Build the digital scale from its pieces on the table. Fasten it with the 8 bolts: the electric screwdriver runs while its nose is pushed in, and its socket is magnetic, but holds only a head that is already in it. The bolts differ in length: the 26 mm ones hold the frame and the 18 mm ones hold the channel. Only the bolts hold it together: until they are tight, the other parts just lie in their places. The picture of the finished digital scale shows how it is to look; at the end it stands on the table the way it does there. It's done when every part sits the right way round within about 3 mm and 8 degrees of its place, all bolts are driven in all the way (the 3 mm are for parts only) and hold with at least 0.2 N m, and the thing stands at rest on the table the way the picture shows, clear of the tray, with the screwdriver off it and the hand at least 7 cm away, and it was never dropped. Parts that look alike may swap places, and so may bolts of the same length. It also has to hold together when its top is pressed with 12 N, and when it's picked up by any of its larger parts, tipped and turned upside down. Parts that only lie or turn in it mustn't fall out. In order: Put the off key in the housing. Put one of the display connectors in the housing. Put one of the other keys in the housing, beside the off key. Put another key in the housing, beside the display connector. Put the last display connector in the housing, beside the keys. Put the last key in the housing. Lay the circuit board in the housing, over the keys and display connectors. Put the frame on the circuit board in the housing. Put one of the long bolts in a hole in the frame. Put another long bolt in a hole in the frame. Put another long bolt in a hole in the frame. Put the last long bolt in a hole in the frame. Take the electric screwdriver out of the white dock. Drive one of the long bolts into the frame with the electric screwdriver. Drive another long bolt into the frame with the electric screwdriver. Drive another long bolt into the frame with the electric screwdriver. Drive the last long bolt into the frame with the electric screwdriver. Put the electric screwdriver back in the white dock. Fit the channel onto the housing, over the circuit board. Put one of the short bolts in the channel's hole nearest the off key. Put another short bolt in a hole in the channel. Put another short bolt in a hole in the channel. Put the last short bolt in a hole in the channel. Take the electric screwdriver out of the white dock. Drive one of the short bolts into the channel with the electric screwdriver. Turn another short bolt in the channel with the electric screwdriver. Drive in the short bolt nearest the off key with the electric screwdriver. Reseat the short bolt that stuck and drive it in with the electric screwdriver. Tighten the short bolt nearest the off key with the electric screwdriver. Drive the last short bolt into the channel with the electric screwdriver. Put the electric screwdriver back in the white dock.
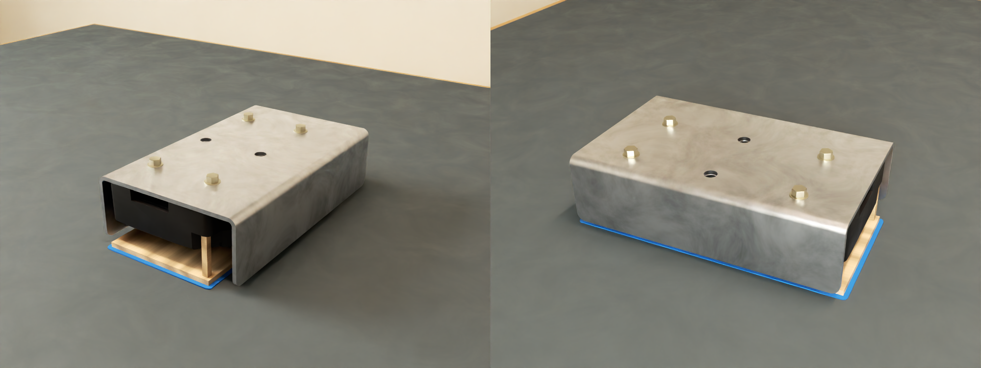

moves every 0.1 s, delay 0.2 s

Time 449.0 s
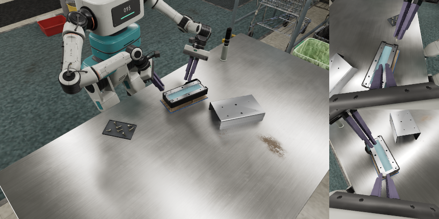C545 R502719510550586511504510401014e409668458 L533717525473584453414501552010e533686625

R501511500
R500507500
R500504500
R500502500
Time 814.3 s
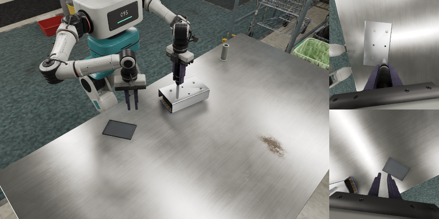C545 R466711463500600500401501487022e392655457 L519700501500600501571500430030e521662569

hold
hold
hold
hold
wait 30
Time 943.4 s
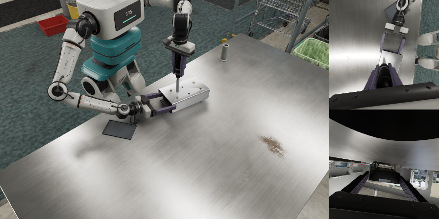C545 R510733504585517550449501586108e383693470 L519689502501600499419501559030e524635576

L488500521
L488499522
L490498519
L492499513
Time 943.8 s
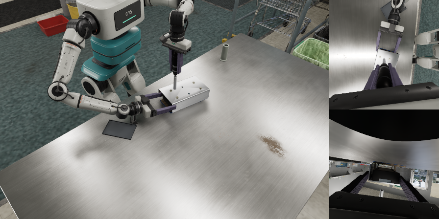C545 R510733504585517550449501586108e383693470 L514689510501600499419502559030e530637583

L495500508
hold
L499499501
hold
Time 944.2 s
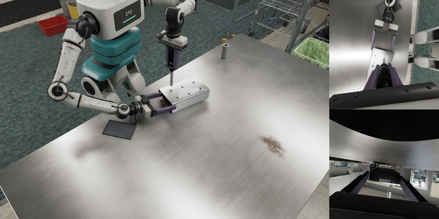C545 R510733504585517550449501586108e383693470 L511689515501600499419501559030e532637585

hold
hold
hold
hold
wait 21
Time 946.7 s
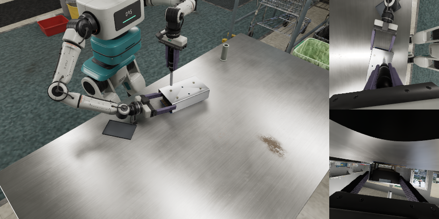C545 R510733504585517550449501586108e383693470 L511689515501600499419501559030e532637585

hold
hold
hold
hold
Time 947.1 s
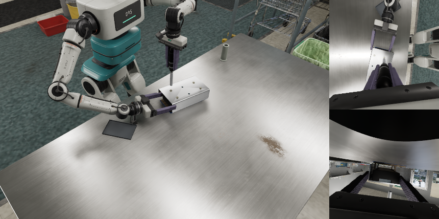C545 R510733504585517550449501586108e383693470 L511689515501600499419501559030e532637585

hold
hold
hold
hold
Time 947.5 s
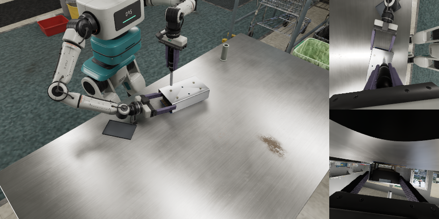C545 R510733504585517550449501586108e383693470 L511689515501600499419501559030e532637585

hold
hold
hold
hold
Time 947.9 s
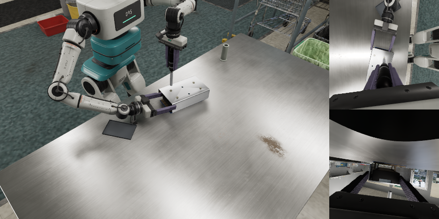C545 R510733504585517550449501586108e383693470 L511689515501600499419501559030e532637585

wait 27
L500503500
L500510499
L500514499
L500515500
L500512500
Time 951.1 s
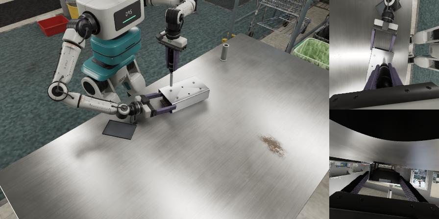C545 R510733504585517550449501586108e383693470 L511693515501600499419501559030e532640585

L500509500
L500506500
L501504500
L501505500
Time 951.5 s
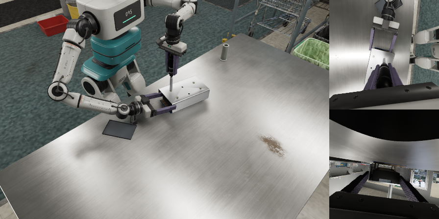C545 R510733504585517550449501586108e383693470 L511697515501600499419501559030e533642586

hold
L500504501
hold
hold
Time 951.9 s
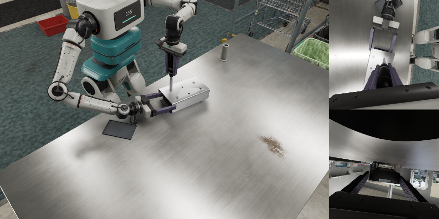C545 R510733504585517550449501586108e383693470 L511698515501600499419501559030e533643586

hold
hold
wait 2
Le498527496
Re500500499
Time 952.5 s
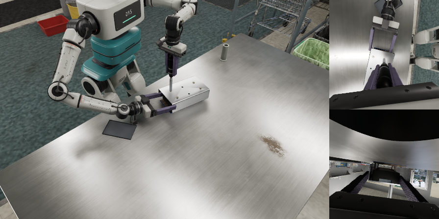C545 R510733504585517550449501586108e383693470 L511698515500600499419501559030e533643586

hold
hold
hold
hold
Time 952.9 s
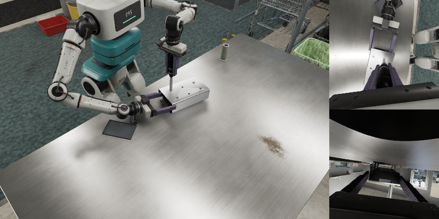C545 R510733504585517550449501586108e383693470 L511699515500600499419501559030e532648585

hold
L500501500
hold
hold
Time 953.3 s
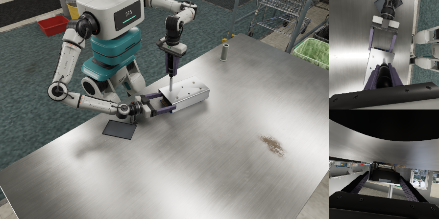C545 R510733504585517550449501586108e383693470 L511699515500600499419501559030e532648585

hold
hold
hold
hold
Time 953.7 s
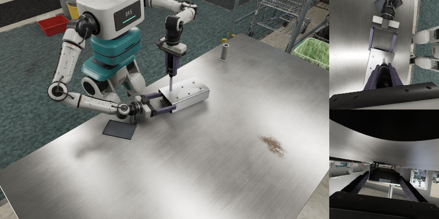C545 R510733504585517550449501586108e383693470 L511699515501600499419501559030e532648585

hold
hold
hold
hold
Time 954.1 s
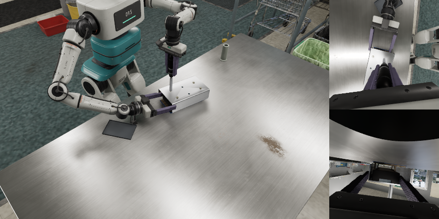C545 R510733504585517550449501586108e383693470 L511699515501600499419501559030e532648585

hold
hold
hold
hold
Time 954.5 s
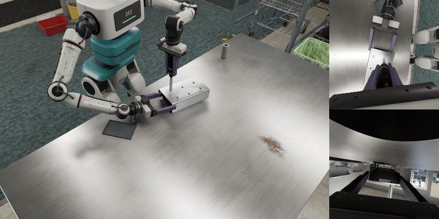C545 R510733504585517550449501586108e383693470 L511699515501600499419501559030e532648585

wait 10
L500502500
L500503500
L500504500
L500504500
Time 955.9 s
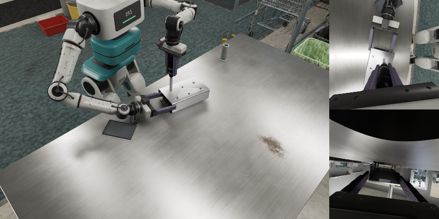C545 R510733504585517550449501586108e383693470 L511699515501600499419501559030e532648585

L500505500
L500506500
hold
L500505500
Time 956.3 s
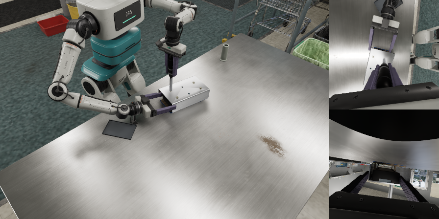C545 R510733504585517550449501586108e383693470 L511700515501600499419501559030e532649585

hold
hold
hold
hold
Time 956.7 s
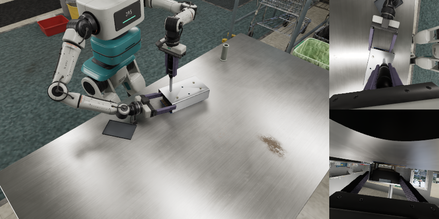C545 R510733504585517550449501586108e383693470 L511700515501600499419501559030e532649585

hold
hold
L501504500
hold
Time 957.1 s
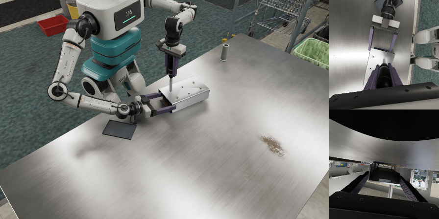C545 R510733504585517550449501586107e383693470 L511700515501600499419501559030e532649585

hold
hold
hold
hold
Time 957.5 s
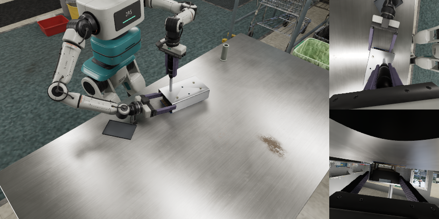C545 R510733504585517550449501586107e383693470 L511700515501600499419501559030e532649585

hold
hold
Le493531495
hold
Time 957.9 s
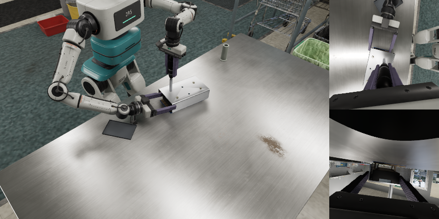C545 R510733504585517550449501586107e383693470 L511700515501600499419501559030e532649585

hold
hold
hold
hold
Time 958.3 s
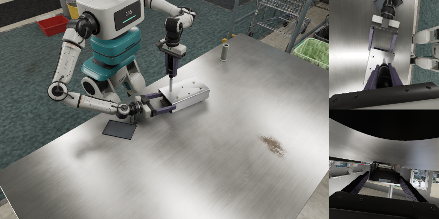C545 R510733504585517550449501586107e383693470 L511700515500600499419501559030e530657583

hold
hold
hold
hold
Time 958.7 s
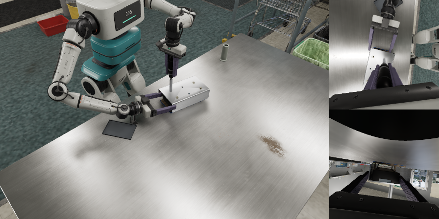C545 R510733504585517550449501586107e383693470 L511700515500600499419501559030e531657584

hold
hold
hold
hold
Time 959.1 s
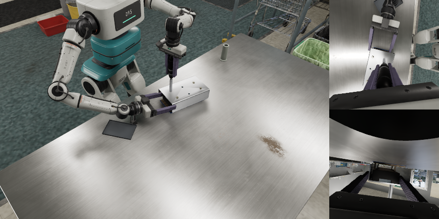C545 R510733504585517550449501586107e383693470 L511700515500600499419501559030e531657584

hold
hold
hold
hold
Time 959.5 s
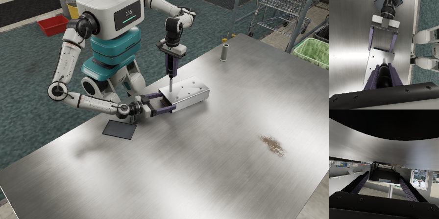C545 R510733504585517550449501586107e383693470 L511700515500600499419501559030e530657584

hold
hold
hold
hold
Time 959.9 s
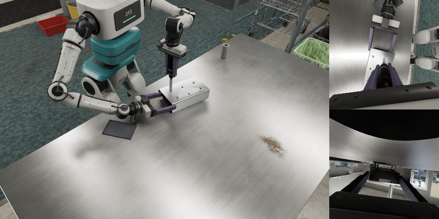C545 R510733504585517550449501586107e383693470 L511700515500600499419501559030e530657584

hold
hold
hold
hold
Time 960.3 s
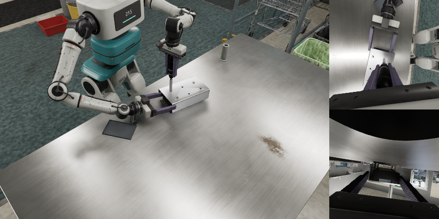C545 R510733504585517550449501586107e383693470 L511700515500600499419501559030e530657584

hold
hold
hold
hold
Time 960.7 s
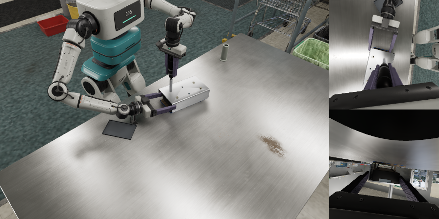C545 R510733504585517550449501586107e383693470 L511700515500600499419501559030e530657584

hold
hold
hold
hold
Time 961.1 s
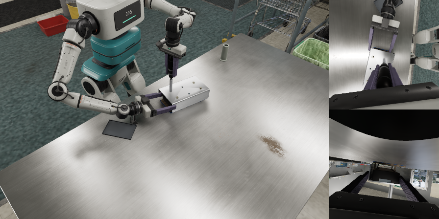C545 R510733504585517550449501586107e383693470 L511700515500600499419501559030e530657584

hold
hold
hold
hold
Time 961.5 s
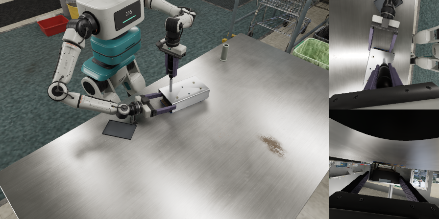C545 R510733504585517550449501586107e383693470 L511700515500600499419501559030e530657584

hold
hold
hold
hold
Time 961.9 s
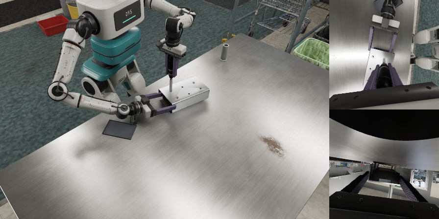C545 R510733504585517550449501586107e383693470 L511700515500600499419501559030e530657584

hold
hold
hold
hold
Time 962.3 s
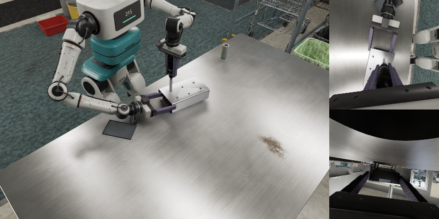C545 R510733504585517550449501586107e383693470 L511700515500600499419501559030e530657584

hold
hold
hold
hold
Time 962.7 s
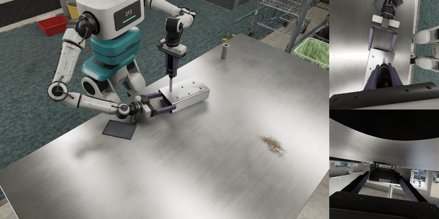C545 R510733504585517550449501586107e383693470 L511700515500600499419501559030e530657584

hold
hold
hold
hold
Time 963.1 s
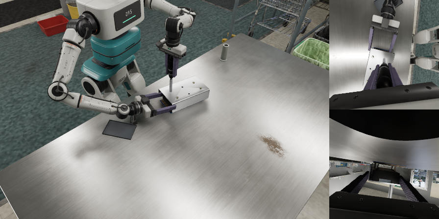C545 R510733504585517550449501586107e383693470 L511700515500600499419501559030e530657584

hold
hold
hold
hold
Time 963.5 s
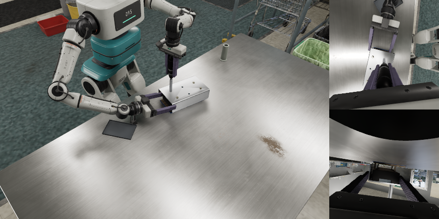C545 R510733504585517550449501586107e383693470 L511700515500600499419501559030e530657584

hold
hold
hold
hold
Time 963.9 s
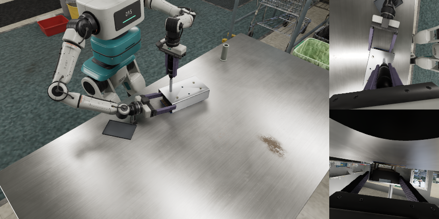C545 R510733504585517550449501586107e383693470 L511700515500600499419501559030e530657584

hold
hold
hold
hold
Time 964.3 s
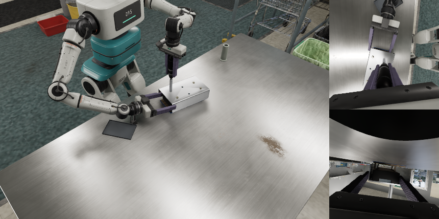C545 R510733504585517550449501586107e383693470 L511700515500600499419501559030e530657584

hold
hold
hold
hold
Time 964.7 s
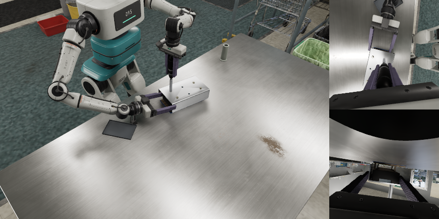C545 R510733504585517550449501586107e383693470 L511700515500600499419501559030e530657584

hold
hold
R500500500500500500514 L500502500
R500500500500500500513 L500500500
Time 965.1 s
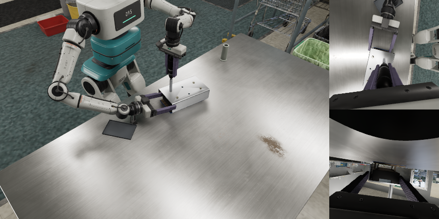C545 R510733504585517550449501586107e383693470 L511700515500600499419501559030e530657584

L500496500e502493501
L500489500e503484502
L500479500e503476501
L499475500e502473500
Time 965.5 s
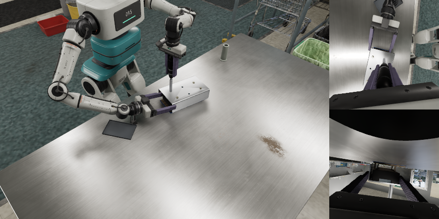C545 R510733504585517550449501586117e383693470 L511700515501600499419501559030e531654584

L500478500e501476501
Re500499502 L500484500
Le500493501
hold
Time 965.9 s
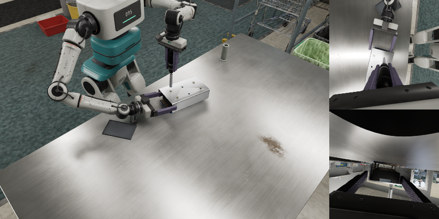C545 R510733504585517550449501586120e383693470 L511690515501600499419501559030e531644584

hold
hold
hold
hold
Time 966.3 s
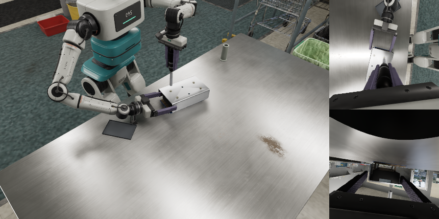C545 R510733504585517550449501586120e383694470 L511690515501600499419501559030e532643584

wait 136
R499500499 L502499502
R496500498 L506499506e505497508
R492499496 L511499513e511492516
R487499493 L517497521e515486525
